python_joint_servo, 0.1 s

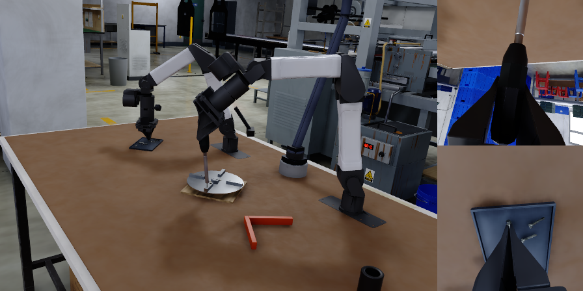R joints -37 20 106 54 91 -88, 305 -543 15, -1 -1 -100, -78 63 0, 1. L joints 40 10 87 38 91 1, 413 7 195, 56 -45 -70, 63 78 0, 29. Camera 1032 922 531, -57 -76 -31, -81 58 6
right.servo_j([-0.645, 0.343, 1.853, 0.943, 1.585, -1.540])
right.gripper.move(0.001)
left.servo_j([0.699, 0.168, 1.519, 0.656, 1.588, 0.012])
left.gripper.move(0.029)

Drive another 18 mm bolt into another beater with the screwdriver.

right.gripper.move(0.000)
left.servo_j([0.705, 0.087, 1.644, 0.556, 1.596, 0.012])
left.gripper.move(0.018)
